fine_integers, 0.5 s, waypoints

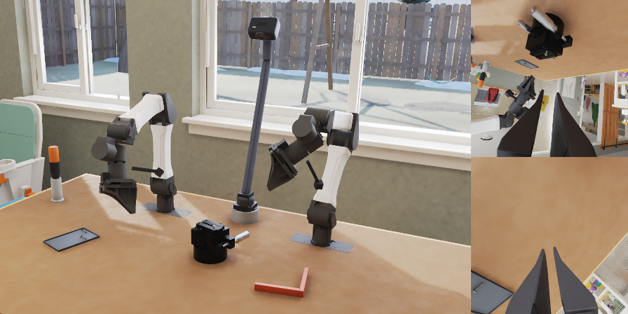R 382 -210 135, 37 27 -89, 48 76 43, 12. L 248 187 235, 36 -71 -60, 89 45 0, 17. Camera 1555 667 728, -87 -40 -28, -42 91 2
38198,-20988,13452,8339,26834,5416,1200,24796,18716,23494,12058,19451,-5938,1672

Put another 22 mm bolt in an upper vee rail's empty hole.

40216,-29589,10497,16141,25807,4948,1200,24799,18713,23483,12058,19452,-5937,1672
